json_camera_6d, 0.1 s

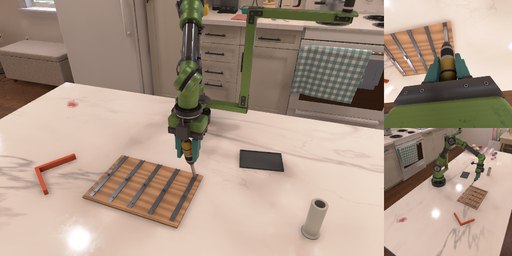R -11 72 783, -1 84 54, 94 19 -29, 35. Camera 632, -1 -84 -54
{"arm": {"position": [-0.011, 0.072, 0.783], "rotation": [0.348, -0.506, 0.789, 0.938, 0.193, -0.289], "gripper": 0.035}}

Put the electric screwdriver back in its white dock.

{"arm": {"position": [-0.014, 0.079, 0.778], "rotation": [0.347, -0.552, 0.758, 0.938, 0.188, -0.292], "gripper": 0.000}}
